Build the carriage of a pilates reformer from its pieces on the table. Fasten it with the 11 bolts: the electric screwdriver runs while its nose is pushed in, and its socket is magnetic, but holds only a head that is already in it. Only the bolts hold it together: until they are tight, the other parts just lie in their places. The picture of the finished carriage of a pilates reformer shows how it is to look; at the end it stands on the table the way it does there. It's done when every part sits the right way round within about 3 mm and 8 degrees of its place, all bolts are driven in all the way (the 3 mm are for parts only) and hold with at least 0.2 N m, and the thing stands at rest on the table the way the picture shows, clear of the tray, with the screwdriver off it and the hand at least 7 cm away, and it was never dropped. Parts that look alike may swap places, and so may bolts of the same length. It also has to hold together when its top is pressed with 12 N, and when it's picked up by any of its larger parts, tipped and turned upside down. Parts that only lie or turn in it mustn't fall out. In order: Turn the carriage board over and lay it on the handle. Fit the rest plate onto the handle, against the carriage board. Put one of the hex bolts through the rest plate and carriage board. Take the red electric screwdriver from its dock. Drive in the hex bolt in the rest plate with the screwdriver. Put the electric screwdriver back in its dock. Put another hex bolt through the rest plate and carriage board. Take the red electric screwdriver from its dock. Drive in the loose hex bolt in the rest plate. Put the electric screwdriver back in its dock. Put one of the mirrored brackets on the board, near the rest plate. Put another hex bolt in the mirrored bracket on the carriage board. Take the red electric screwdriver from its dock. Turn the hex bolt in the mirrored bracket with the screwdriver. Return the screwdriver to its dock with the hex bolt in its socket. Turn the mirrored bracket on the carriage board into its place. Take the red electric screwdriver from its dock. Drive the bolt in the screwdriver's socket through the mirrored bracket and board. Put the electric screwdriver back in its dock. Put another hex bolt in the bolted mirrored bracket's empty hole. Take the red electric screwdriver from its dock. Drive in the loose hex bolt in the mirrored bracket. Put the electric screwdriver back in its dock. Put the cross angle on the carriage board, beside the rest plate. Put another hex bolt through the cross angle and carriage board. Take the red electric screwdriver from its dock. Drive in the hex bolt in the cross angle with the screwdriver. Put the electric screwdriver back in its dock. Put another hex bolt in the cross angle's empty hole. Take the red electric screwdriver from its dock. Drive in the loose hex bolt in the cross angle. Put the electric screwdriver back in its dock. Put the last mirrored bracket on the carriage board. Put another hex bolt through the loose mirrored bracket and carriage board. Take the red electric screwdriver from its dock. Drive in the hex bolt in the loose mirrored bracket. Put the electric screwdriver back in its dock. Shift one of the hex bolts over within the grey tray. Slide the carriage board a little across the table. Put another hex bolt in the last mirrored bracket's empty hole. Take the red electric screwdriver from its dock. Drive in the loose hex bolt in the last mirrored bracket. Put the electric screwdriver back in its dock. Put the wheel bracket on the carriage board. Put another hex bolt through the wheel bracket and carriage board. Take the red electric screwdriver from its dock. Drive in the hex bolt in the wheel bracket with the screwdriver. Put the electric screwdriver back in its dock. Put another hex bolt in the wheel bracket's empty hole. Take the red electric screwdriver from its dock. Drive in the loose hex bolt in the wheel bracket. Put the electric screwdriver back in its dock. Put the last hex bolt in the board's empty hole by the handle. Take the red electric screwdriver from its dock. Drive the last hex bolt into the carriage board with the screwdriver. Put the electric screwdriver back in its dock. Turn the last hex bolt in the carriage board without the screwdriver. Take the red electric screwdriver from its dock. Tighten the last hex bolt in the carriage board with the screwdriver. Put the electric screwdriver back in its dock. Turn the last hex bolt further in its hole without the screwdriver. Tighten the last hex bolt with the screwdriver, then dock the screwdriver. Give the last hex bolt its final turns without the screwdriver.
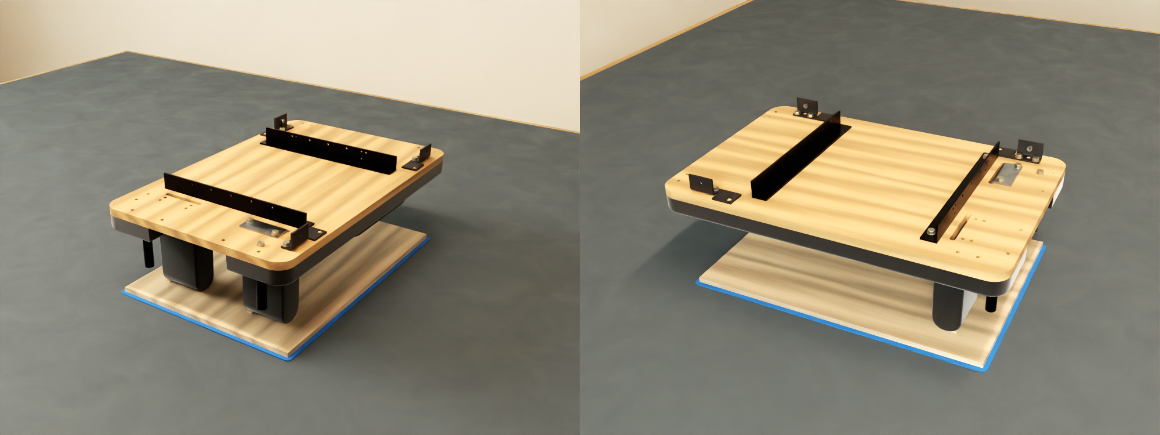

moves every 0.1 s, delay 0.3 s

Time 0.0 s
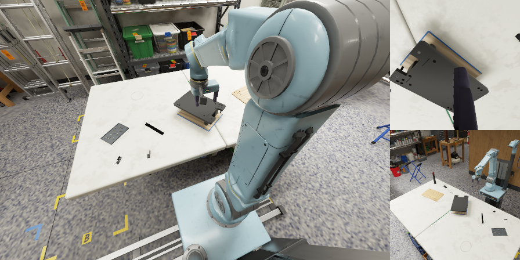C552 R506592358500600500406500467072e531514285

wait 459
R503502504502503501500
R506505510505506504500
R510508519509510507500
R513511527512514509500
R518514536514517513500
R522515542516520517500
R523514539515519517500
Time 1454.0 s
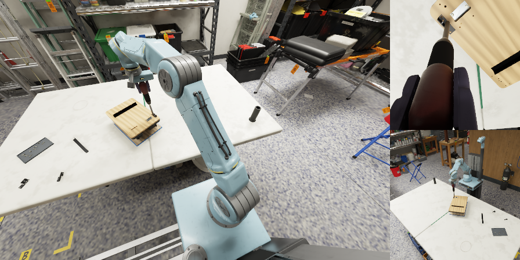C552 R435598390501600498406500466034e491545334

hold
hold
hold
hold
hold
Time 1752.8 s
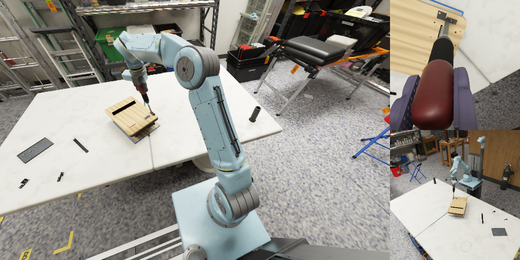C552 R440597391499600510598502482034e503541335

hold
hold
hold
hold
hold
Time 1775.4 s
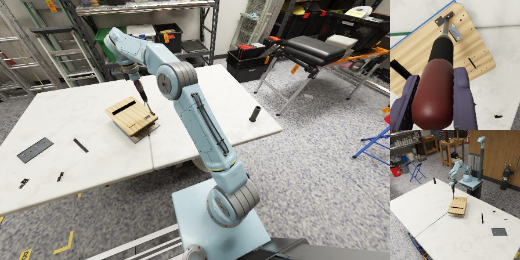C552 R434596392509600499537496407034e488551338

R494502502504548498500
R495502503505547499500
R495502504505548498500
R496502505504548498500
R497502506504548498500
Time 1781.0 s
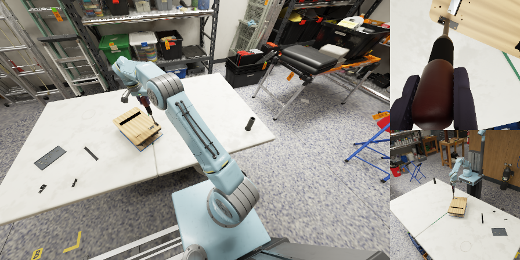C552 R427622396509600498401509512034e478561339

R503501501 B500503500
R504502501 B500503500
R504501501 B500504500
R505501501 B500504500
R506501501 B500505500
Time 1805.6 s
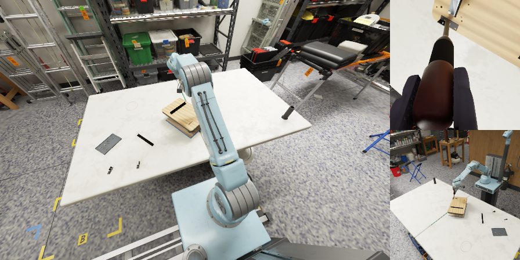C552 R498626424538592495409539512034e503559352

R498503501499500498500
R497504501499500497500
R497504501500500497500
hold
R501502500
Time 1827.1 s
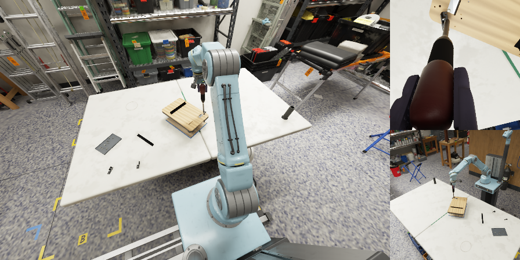C552 R511620423509600498401509513034e521547347

hold
hold
hold
hold
hold
hold
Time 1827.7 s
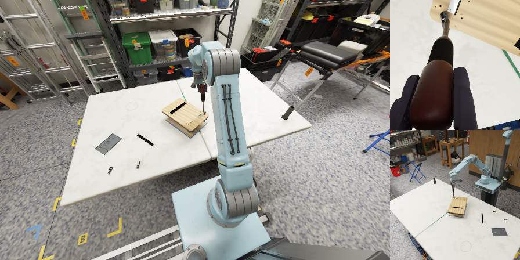C552 R511620422509600498401509513034e521546347

hold
hold
hold
hold
hold
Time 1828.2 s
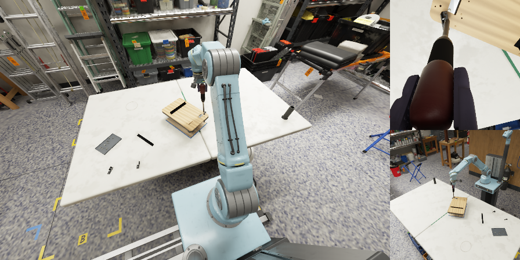C552 R511620422509600498401509513034e521546347

hold
hold
hold
hold
hold
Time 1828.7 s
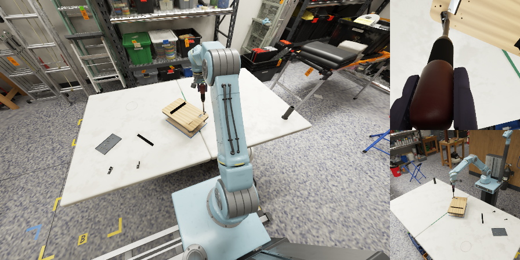C552 R511620422509600498401509513034e521546347

hold
hold
hold
hold
hold
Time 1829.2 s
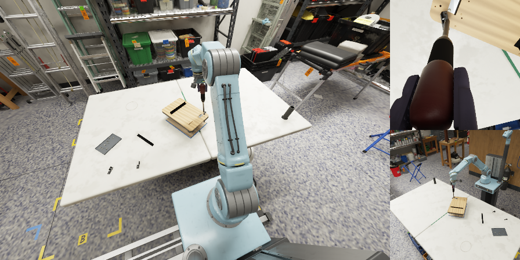C552 R511620422509600498401509513034e521546347

hold
hold
hold
hold
hold
R500498499
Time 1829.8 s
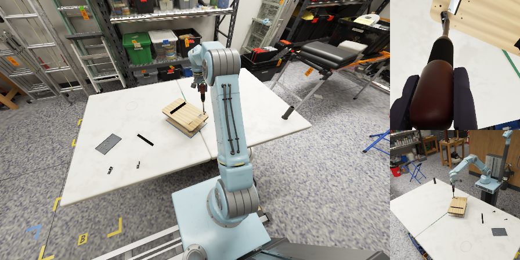C552 R511620422509600498401509513034e521546347

R500497499
R500496500
R500496501
R500497500
R500497500
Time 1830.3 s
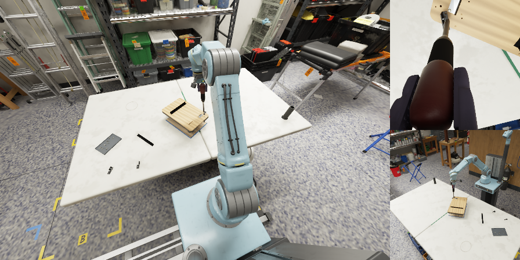C552 R511619422509600498401509513034e521546347

R500497500
R500497500
hold
hold
hold
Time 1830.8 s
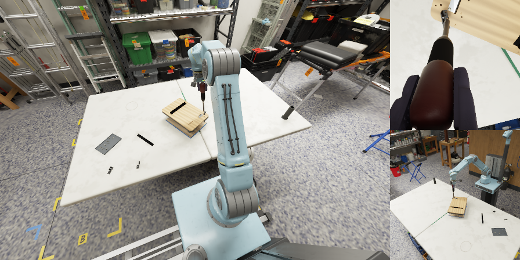C552 R511618422509600498401509513034e521546346

hold
hold
hold
hold
hold
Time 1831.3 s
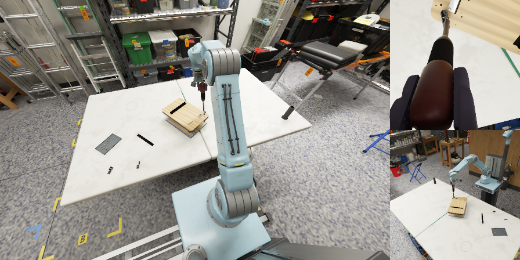C552 R511618422509600498401509513034e521546346

hold
hold
hold
hold
hold
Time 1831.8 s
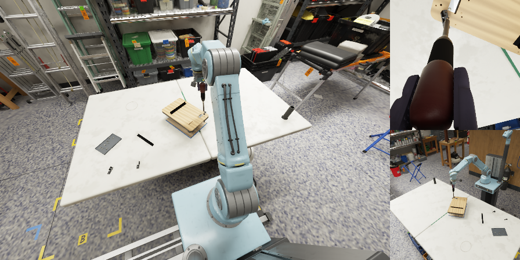C552 R511618422509600498401509513034e521546346

hold
hold
hold
hold
hold
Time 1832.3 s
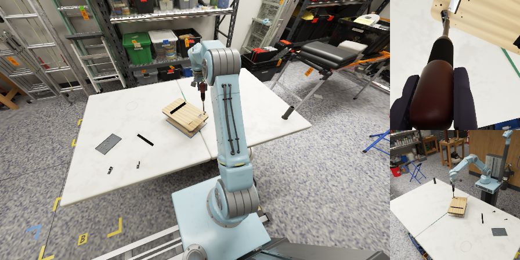C552 R511618422509600498401509513034e521546346

hold
hold
hold
hold
hold
hold
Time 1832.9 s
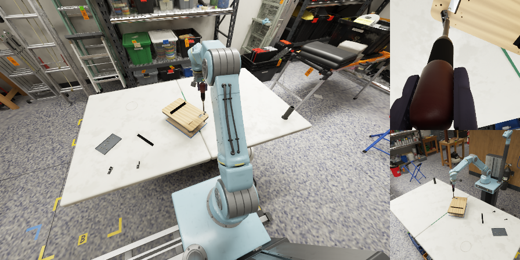C552 R511618422509600498401509513034e521546346

hold
hold
hold
hold
hold
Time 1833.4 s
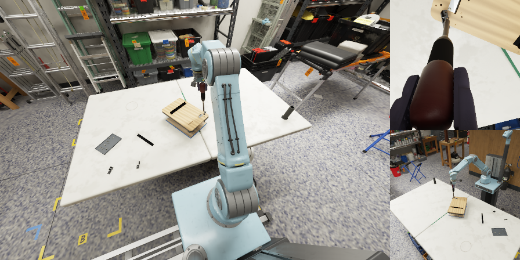C552 R511618422509600498401509513034e521546346

hold
hold
hold
hold
hold
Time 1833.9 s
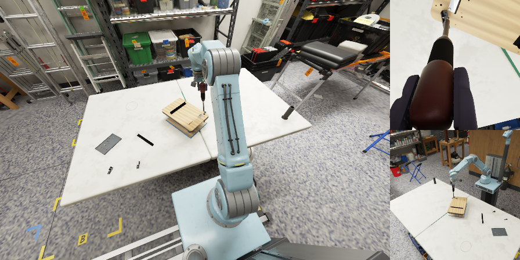C552 R511618422509600498401509513034e521546346

hold
hold
hold
hold
hold
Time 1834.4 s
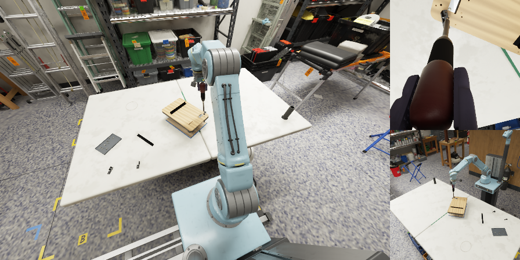C552 R511618422509600498401509513034e521546346

hold
hold
hold
hold
hold
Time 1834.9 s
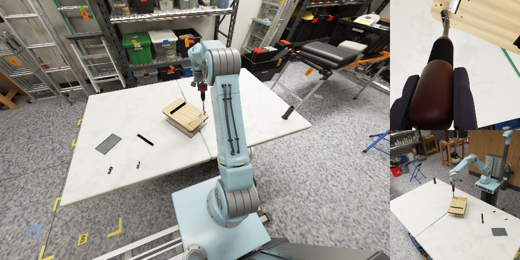C552 R511618422509600498401509513034e521546346

hold
hold
hold
hold
hold
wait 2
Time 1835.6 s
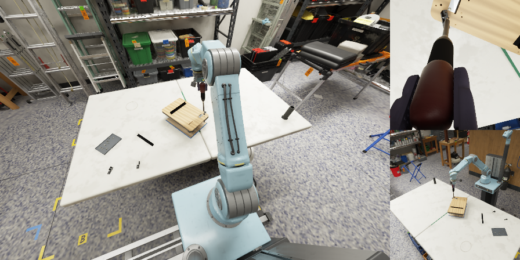C552 R511618422509600498401509513034e521546346

hold
hold
hold
hold
hold
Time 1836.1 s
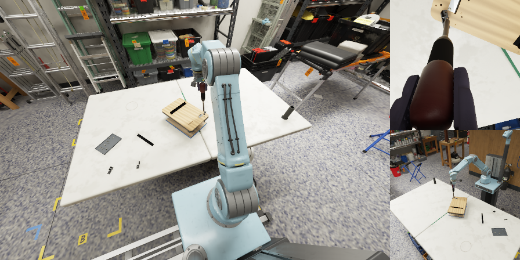C552 R511618422509600498401509513034e521546346

hold
hold
hold
hold
hold
hold
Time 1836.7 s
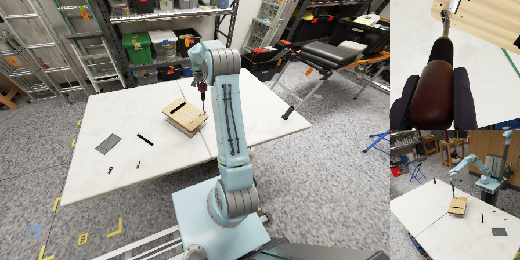C552 R511618422509600498401509513034e521546346

hold
hold
hold
hold
hold
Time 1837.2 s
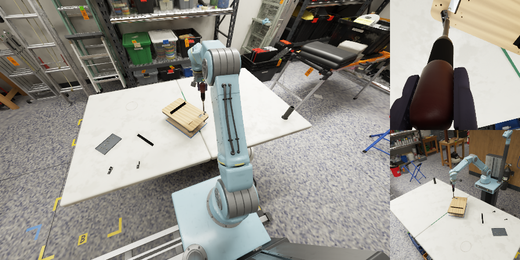C552 R511618422509600498401509513034e521546346

hold
hold
hold
hold
hold
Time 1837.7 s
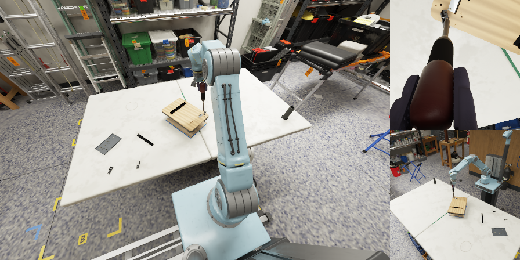C552 R511618422509600498401509513034e521546346

hold
hold
hold
hold
hold
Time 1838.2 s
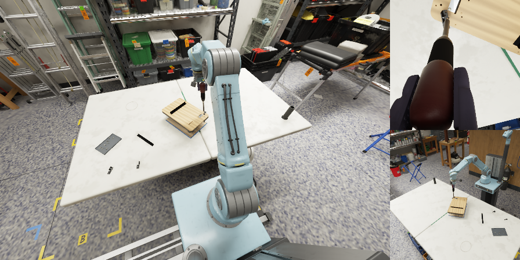C552 R511618422509600498401509513034e521546346

hold
hold
hold
hold
hold
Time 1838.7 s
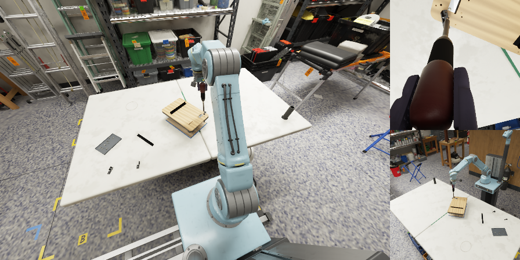C552 R511618422509600498401509513034e521546346

hold
hold
hold
hold
hold
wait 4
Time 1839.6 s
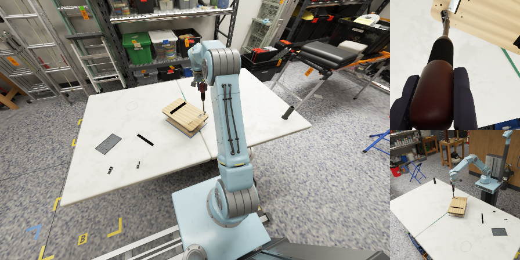C552 R511618422509600498401509513034e521546346

hold
hold
hold
hold
hold
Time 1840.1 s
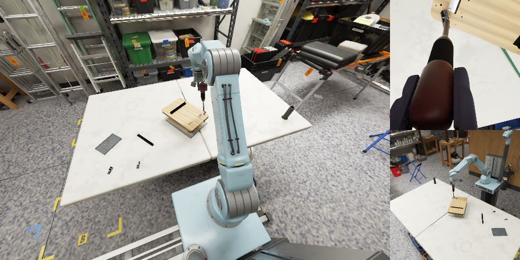C552 R511618422509600498401509513034e521546346

hold
hold
hold
hold
hold
hold
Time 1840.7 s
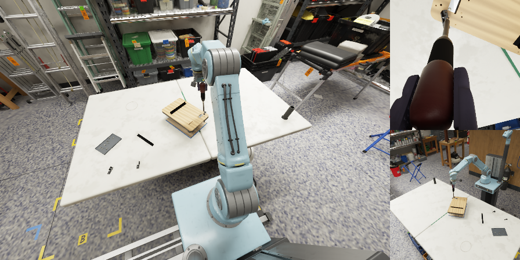C552 R511618422509600498401509513034e521546346

hold
hold
hold
hold
hold
hold
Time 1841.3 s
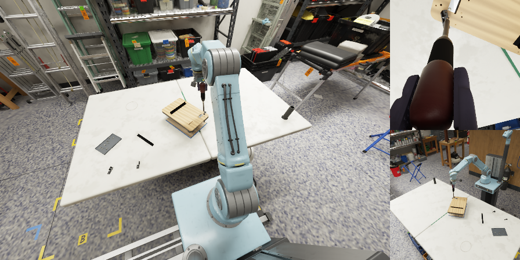C552 R511618422509600498401509513034e521546346

hold
hold
hold
hold
hold
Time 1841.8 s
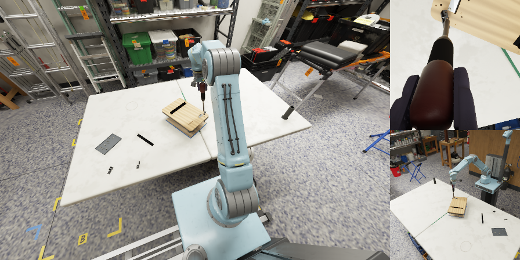C552 R511618422509600498401509513034e521546346

hold
hold
hold
hold
hold
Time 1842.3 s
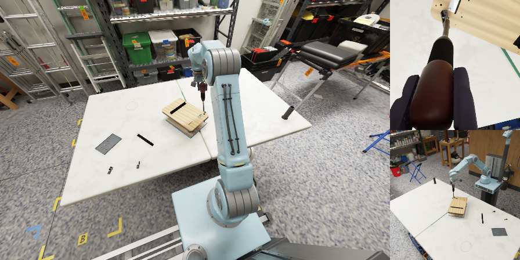C552 R511618422509600498401509513034e521546346

hold
hold
hold
hold
hold
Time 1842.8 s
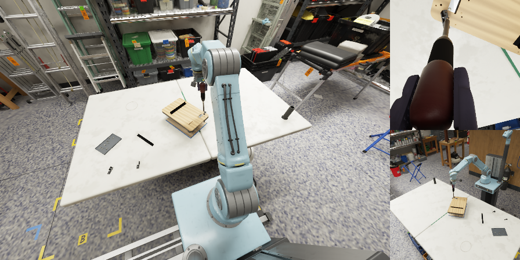C552 R511618422509600498401509513034e521546346

hold
hold
hold
hold
hold
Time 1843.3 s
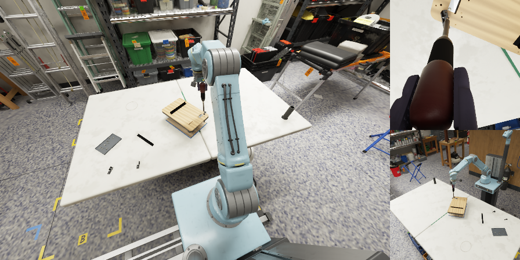C552 R511618422509600498401509513034e521546346

hold
hold
hold
hold
hold
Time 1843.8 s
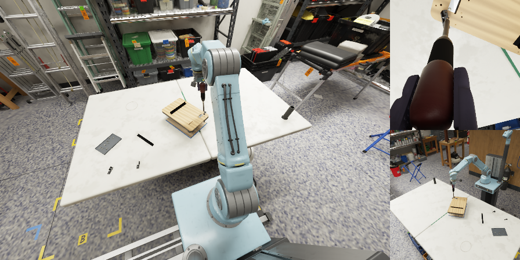C552 R511618422509600498401509513034e521546346

hold
hold
hold
hold
hold
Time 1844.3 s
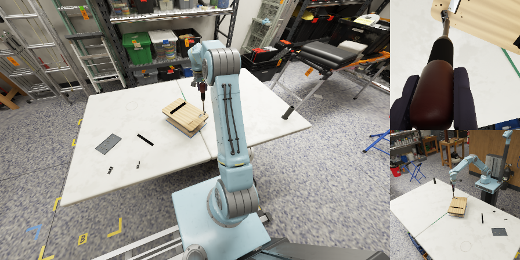C552 R511618422509600498401509513034e521546346

hold
hold
hold
hold
hold
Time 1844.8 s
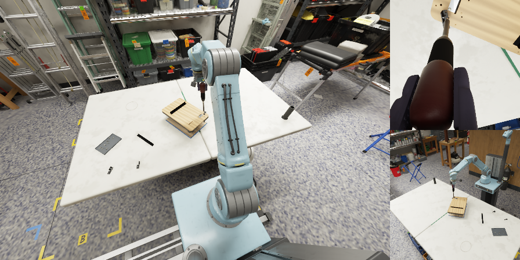C552 R511618422509600498401509513034e521546346

hold
hold
hold
hold
hold
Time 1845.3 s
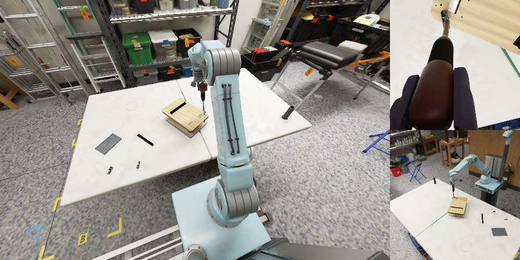C552 R511618422509600498401509513034e521546346

hold
hold
hold
hold
hold
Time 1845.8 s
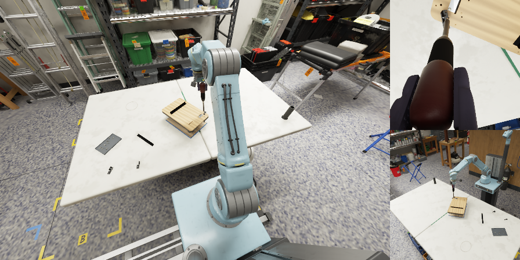C552 R511618422509600498401509513034e521546346

hold
hold
hold
hold
hold
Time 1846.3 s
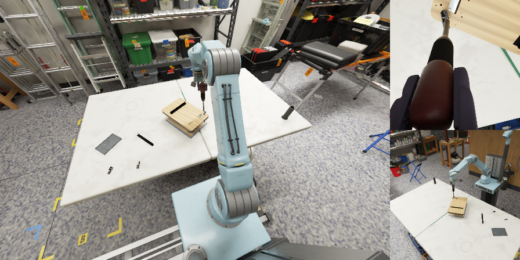C552 R511618422509600498401509513034e521546346

hold
hold
hold
hold
hold
